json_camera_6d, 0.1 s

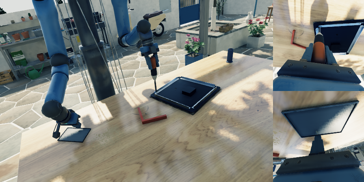R -310 184 906, 21 48 85, -98 6 21, 0. L 101 -145 989, 28 92 29, 87 -37 33, 38. Base. Camera 1342, -16 -86 -49
{"right": {"position": [-0.310, 0.184, 0.906], "rotation": [-0.050, 0.873, -0.486, -0.977, 0.059, 0.206], "gripper": 0.000}, "left": {"position": [0.101, -0.145, 0.989], "rotation": [-0.408, -0.157, 0.899, 0.870, -0.366, 0.331], "gripper": 0.038}, "base": [0.000, 0.000, 0.000]}

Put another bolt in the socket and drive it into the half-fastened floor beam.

{"right": {"position": [-0.309, 0.189, 0.906], "rotation": [-0.051, 0.872, -0.488, -0.977, 0.059, 0.207], "gripper": 0.001}, "left": {"position": [0.101, -0.143, 0.991], "rotation": [-0.407, -0.156, 0.900, 0.870, -0.365, 0.331], "gripper": 0.029}, "base": [0.000, 0.000, 0.000]}
